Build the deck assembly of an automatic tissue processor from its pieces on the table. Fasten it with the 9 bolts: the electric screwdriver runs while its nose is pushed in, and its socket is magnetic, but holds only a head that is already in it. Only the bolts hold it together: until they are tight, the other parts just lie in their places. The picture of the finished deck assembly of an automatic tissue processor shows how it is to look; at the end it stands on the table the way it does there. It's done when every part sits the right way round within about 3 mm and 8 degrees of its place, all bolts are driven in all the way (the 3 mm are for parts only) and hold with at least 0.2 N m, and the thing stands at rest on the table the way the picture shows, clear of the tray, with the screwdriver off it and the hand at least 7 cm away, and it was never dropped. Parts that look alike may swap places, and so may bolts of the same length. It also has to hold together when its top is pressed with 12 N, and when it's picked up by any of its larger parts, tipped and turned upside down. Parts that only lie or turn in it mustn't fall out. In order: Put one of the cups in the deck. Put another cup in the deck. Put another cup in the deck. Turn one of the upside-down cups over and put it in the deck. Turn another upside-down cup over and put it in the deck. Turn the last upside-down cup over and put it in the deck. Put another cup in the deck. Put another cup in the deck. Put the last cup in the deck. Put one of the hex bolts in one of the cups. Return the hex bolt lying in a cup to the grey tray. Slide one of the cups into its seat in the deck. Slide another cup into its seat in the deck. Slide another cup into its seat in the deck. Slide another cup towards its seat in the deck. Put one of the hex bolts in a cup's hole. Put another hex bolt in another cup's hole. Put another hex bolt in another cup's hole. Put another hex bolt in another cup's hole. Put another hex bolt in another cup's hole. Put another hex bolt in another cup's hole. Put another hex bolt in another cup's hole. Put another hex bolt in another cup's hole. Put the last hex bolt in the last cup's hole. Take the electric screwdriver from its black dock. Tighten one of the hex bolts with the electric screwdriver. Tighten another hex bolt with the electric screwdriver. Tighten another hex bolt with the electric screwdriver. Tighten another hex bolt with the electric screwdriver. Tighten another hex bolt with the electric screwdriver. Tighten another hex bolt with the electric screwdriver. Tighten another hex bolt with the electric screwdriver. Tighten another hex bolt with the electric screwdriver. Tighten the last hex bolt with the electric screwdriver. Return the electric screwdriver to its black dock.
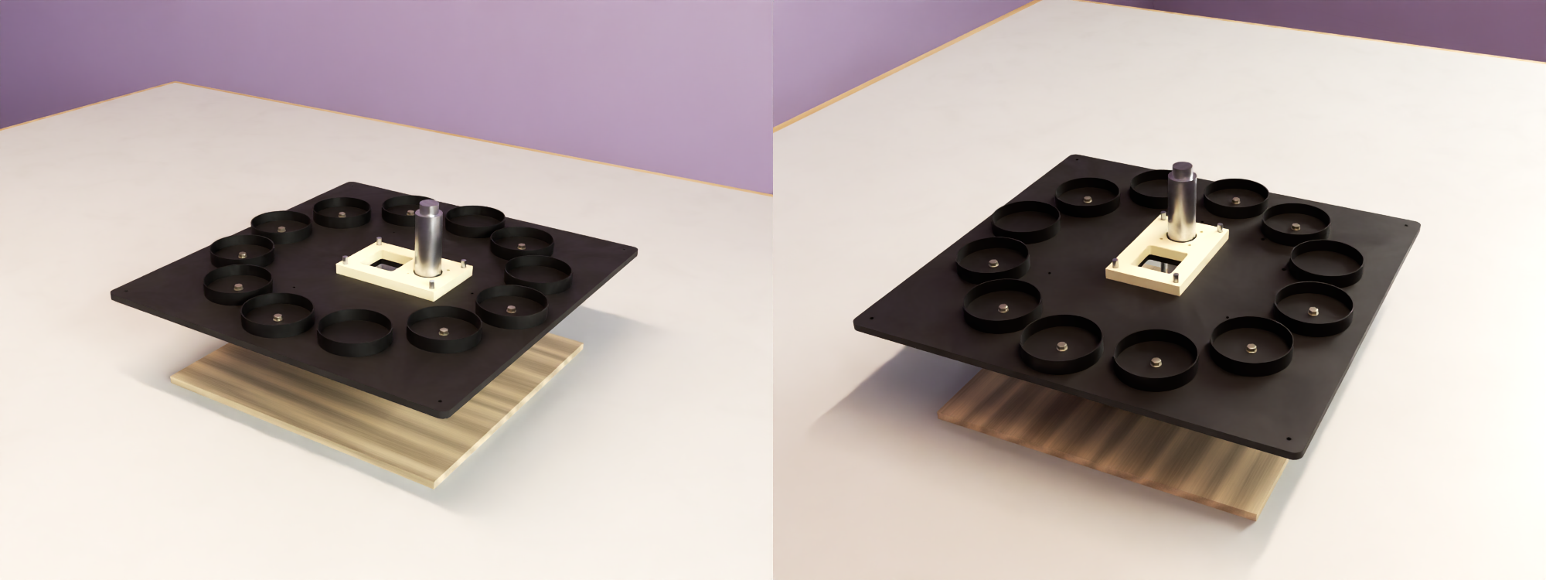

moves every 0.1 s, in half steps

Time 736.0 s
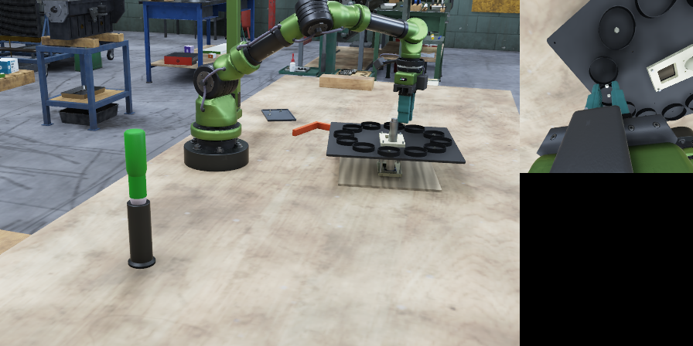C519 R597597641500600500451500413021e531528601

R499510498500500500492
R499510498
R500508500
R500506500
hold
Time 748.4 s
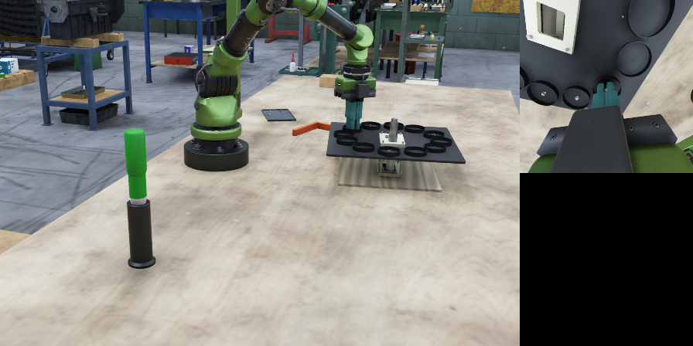C519 R563601637500600500404500472004e508514590

R500502500500596500500e495484516
R500502500500596500500
R500502500500598500500e496484518
R500500500500598500500
R500500500500592500500e494484521
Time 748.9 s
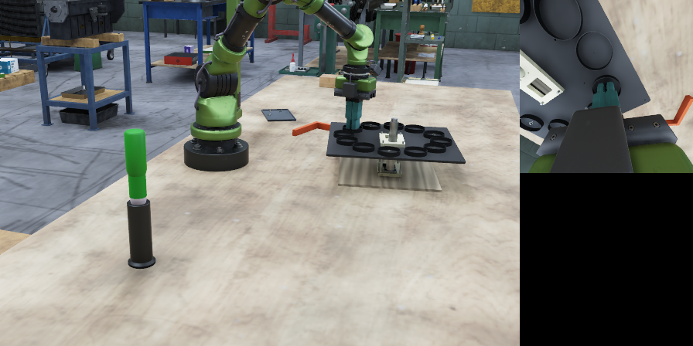C519 R563601637500600500420500560004e506510595

R500498500500576500500
R500496500500554500500
R500496500500528500500
R500496500500510500500
hold
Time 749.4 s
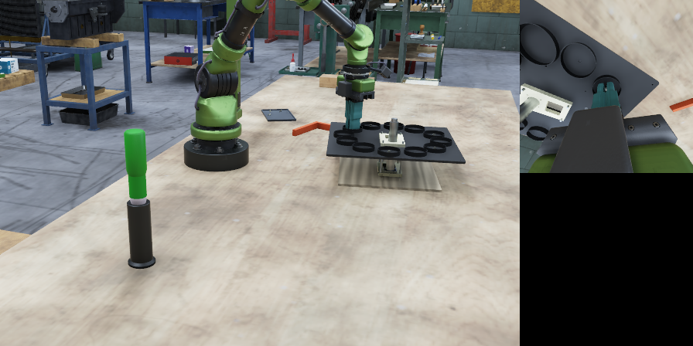C519 R563601636500600500445500583004e505507599

hold
hold
hold
hold
hold
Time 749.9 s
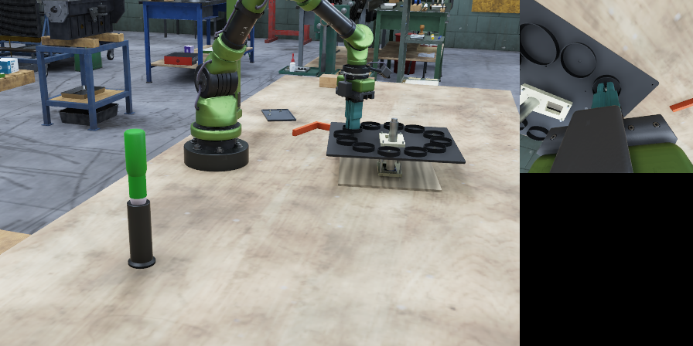C519 R563601636500600500445500583004e505507599

hold
hold
hold
hold
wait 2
R500496500
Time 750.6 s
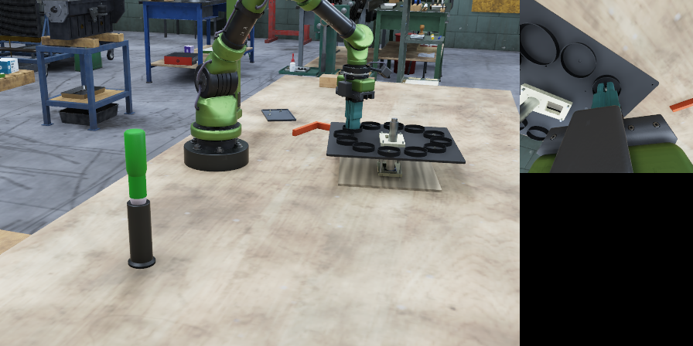C519 R563601636500600500445500583004e505507599

hold
hold
hold
hold
hold
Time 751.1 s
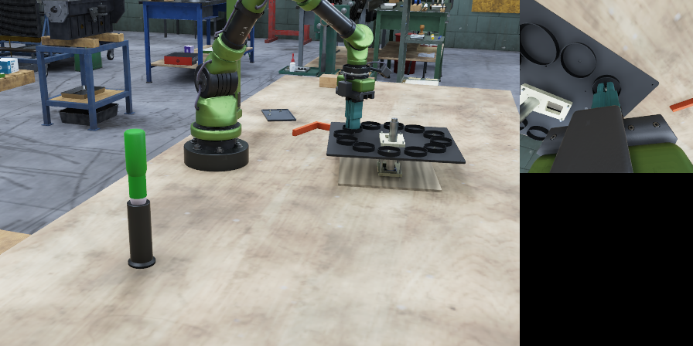C519 R563601636500600500445500583004e505507599

hold
hold
hold
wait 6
R500496500500500500514
R500496500500500500509
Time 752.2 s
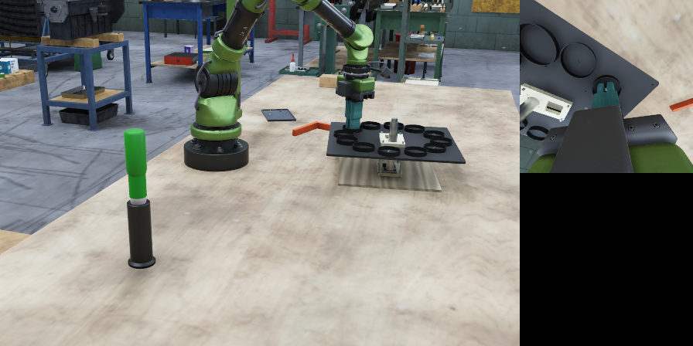C519 R563601636500600500445500583004e505507599

hold
hold
hold
hold
hold
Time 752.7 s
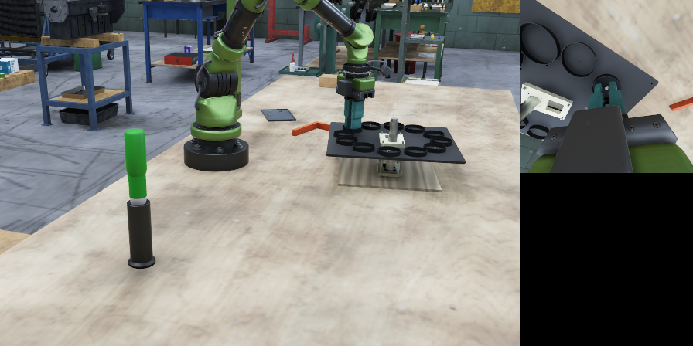C519 R563601636500600500445500583013e505507599

R500498500
R499492503
R498486501
R502482499500498500500e493498498
R508480499500494500500
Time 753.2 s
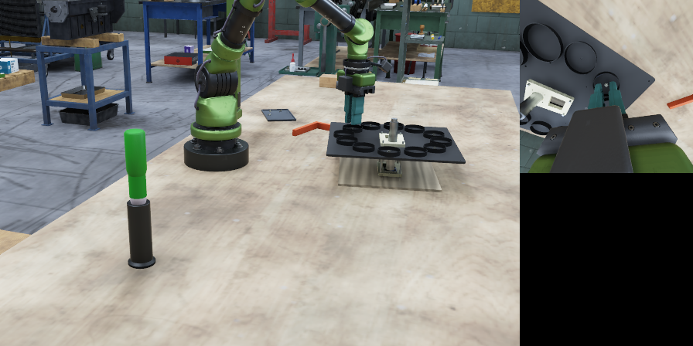C519 R563598637500600500444500583013e503506599

R517480500500484500500
R534484501500466500500
R551490501500448500540e541528490
R566494501500430500540
R577498501500420500540
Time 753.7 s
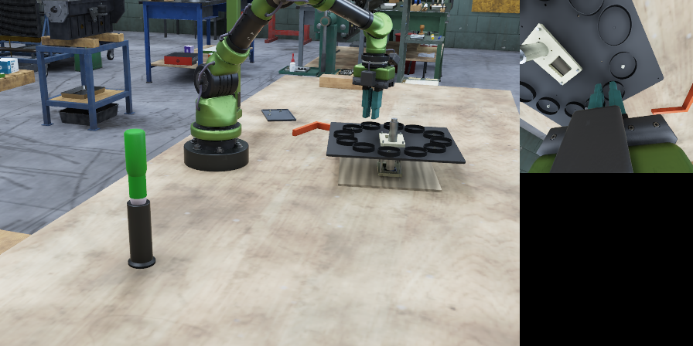C519 R576594637499600500412499548014e511511598

R582500504499416498540e566548501
R584502505499414498540
R584504503500414500533
R579504502500420500500
R564506501499434498500
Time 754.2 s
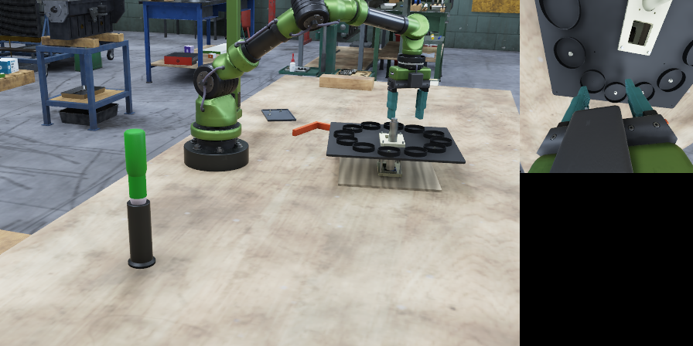C519 R597595638499600500402499479067e529524602

R547508501501450497500e532532514
R530508500501468497500
R515506501499484498500
hold
hold
R500500500500500500500
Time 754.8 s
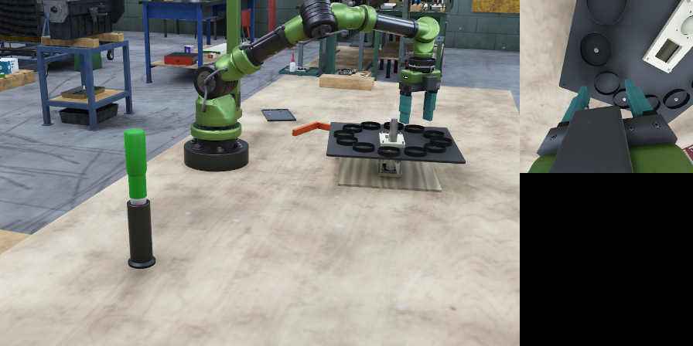C519 R604596638500600500411500454067e534529605

hold
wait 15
R500506500
R500516500
R497522499
R497522499
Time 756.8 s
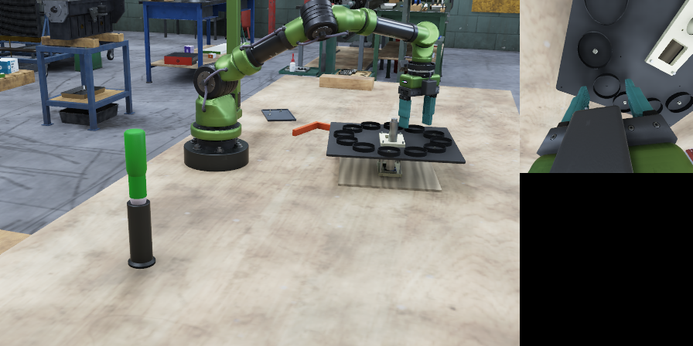C519 R604599638500600500411500454067e534530604

R500518500
R500512500
R500506500
R500504500
hold
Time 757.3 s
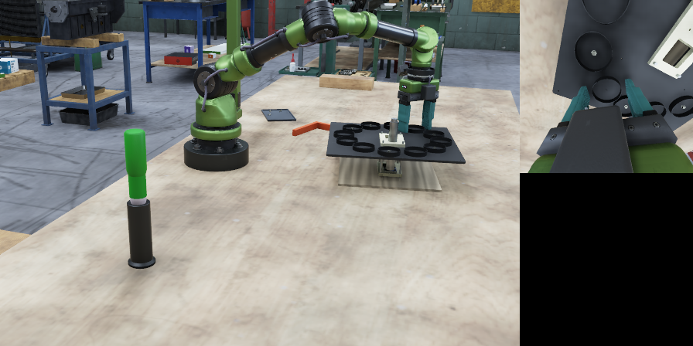C519 R604602638500600500411500454067e535531604

hold
R501500502500500500460
R501500502500500500460
R500500500500500500460
hold
R500498500500500500460
